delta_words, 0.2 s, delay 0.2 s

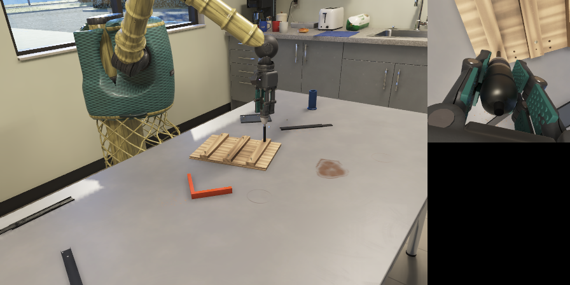R 170 448 1251, -3 100 -4, -53 2 85, 33. Base. Camera 1374, -3 42 91, 100 6 0

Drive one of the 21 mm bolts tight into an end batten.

R down 4 away 1 tipaway 0 close 10 B500500500
